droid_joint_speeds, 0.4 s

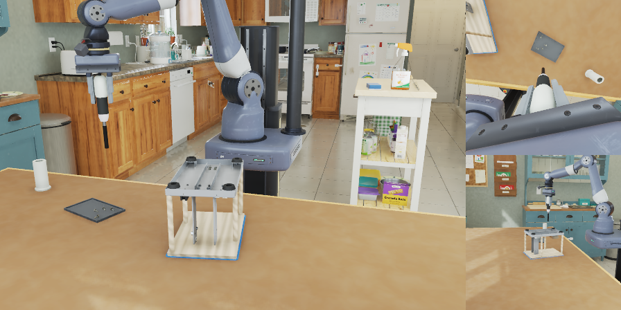R joints 41 28 76 0 76 -66, 409 -301 306, -1 0 -100, 43 -90 -1, 35. Torso joints 512. Base. Camera 1422 394 484, -92 -29 -28, -30 95 0

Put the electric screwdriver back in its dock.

[0.36, 0.39, -0.52, 0.00, 0.13, 0.09, 0.99, 0.000, 0.000, 0.000, 0.000]
